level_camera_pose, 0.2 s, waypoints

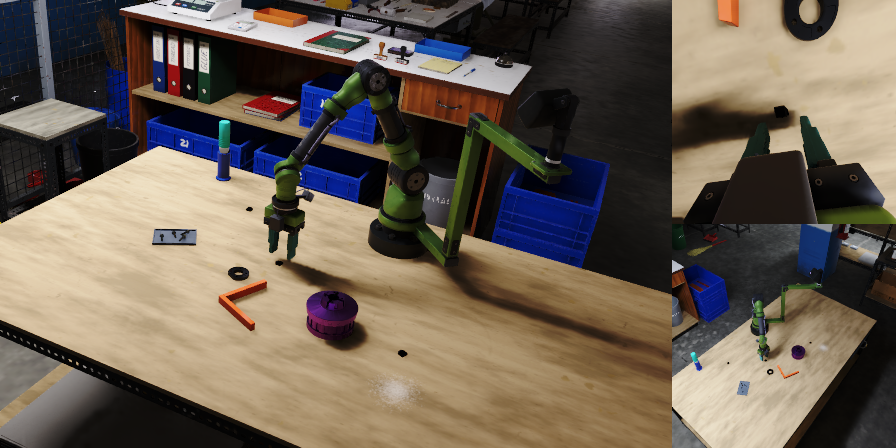R -47 915 1524, 1 100 0, -88 1 48, 44. Camera 948, 5 47 88, 99 -10 0
R488729631501600500412501548044

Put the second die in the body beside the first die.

R488729631501600500412501548041
